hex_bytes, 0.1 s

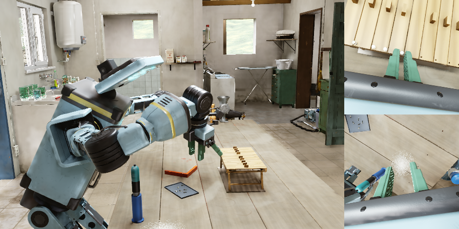R 70 352 1050, -1 94 33, 65 26 -72, 32. L 224 528 1581, 62 78 -1, -1 -1 -100, 10. Base. Camera 1416, -1 20 98, 100 3 0

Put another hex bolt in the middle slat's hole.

800800800800800800B5F8278017CF800800800E85800800800
